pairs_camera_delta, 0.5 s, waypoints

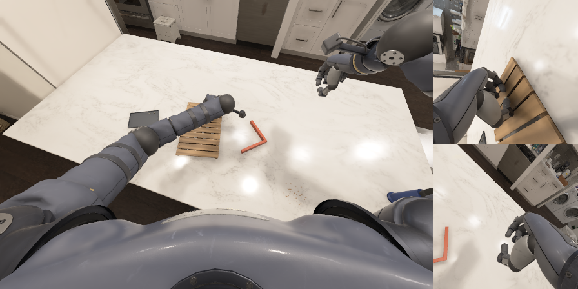R 319 -173 455, 0 46 89, 19 -87 45, 6, tips 18 32 106, 18 62 108, 6 44 74, -10 41 66, -21 39 60. L -42 -167 747, -50 37 79, -9 88 -47, 6, tips 18 -33 106, 18 -64 107, 7 -44 70, -10 -40 64, -21 -39 57. Base. Camera 597, 0 -47 -88

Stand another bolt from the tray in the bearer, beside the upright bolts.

R: position x=+0 y=+0 z=+0 grip=+1 index index_x=+0 index_y=+0 index_z=+0 middle middle_x=+0 middle_y=+0 middle_z=+0 ring ring_x=+0 ring_y=-1 ring_z=+0 little little_x=+0 little_y=+0 little_z=+0 | L: position x=-10 y=-10 z=-16 rotation rx=-1.1 ry=+12.0 rz=-6.2 grip=+2 thumb thumb_x=+0 thumb_y=+2 thumb_z=+0 index index_x=-1 index_y=+1 index_z=+1 middle middle_x=+0 middle_y=+0 middle_z=+4 ring ring_x=+0 ring_y=+0 ring_z=+2 little little_x=+0 little_y=+0 little_z=+1 | base forward=+0 left=+0 turn_left=+0.0
